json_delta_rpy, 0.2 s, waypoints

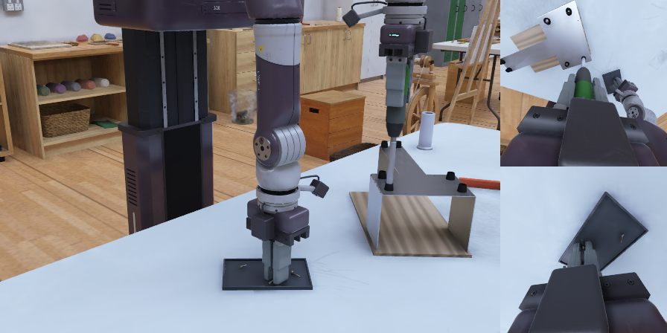R 421 -213 778, 0 0 -100, -100 -1 0, 9. L 483 22 1050, 3 0 -100, 24 -97 1, 32. Base. Camera 942 -804 1231, -67 67 -32, 71 71 1

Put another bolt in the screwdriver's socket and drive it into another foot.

{"right": {"position": {"x": 0.2, "y": 0.1, "z": -0.6}, "grip": 0.08}, "left": {"position": {"x": -0.5, "y": 0.5, "z": -3.1}, "rotation": {"roll": 0.2, "pitch": 0.1, "yaw": 0.0}, "grip": 0.24}, "base": {"forward": 0.0, "left": -0.1, "turn_left": 0.0}}
